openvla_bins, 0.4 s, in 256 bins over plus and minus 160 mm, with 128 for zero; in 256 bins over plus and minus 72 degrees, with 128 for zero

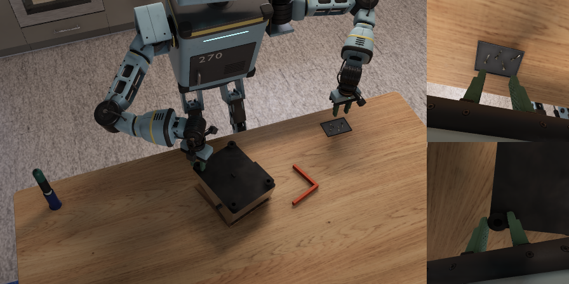R -57 85 1720, 2 62 78, 84 41 -35, 32. L 526 -125 1916, 3 62 79, -95 25 -17, 40. Base. Camera 2300, -2 -62 -79

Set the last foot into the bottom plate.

128 128 128 128 128 128 117 128 128 128 128 128 128 93 128 128 128
